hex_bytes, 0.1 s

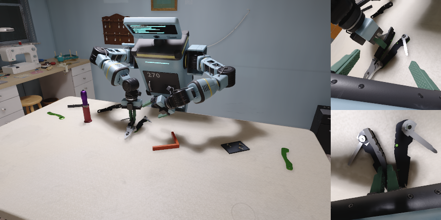R -190 560 1136, 0 100 -1, 99 0 -15, 7. L -71 481 1079, -71 53 47, 68 67 28, 110. Base. Camera 601, 0 40 91, 100 0 0

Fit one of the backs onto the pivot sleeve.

7FA8028358058097F6FFF800800800800800800001800800800
